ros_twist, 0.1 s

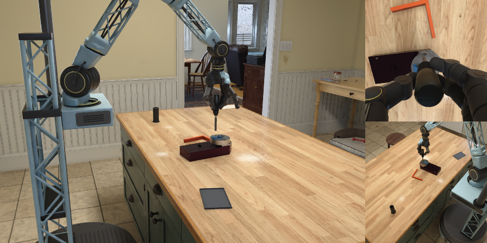R 692 -42 995, 5 9 -99, 100 -3 5, 16, tips 0 -21 175, 30 14 178, 0 18 177, -30 95 176. Camera -14 -1526 1362, 32 91 -26, 94 -33 0

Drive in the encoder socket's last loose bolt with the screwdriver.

twist: {linear: {x: 0.017, y: -0.075, z: -0.004}, angular: {x: 0.00, y: 0.03, z: -0.07}}
gripper: {position: 0.001}
thumb: {thumb_x: 0.000, thumb_y: 0.000, thumb_z: 0.000}
index: {index_x: 0.000, index_y: 0.000, index_z: 0.000}
middle: {middle_x: 0.000, middle_y: 0.000, middle_z: 0.000}
ring: {ring_x: 0.000, ring_y: 0.000, ring_z: 0.000}
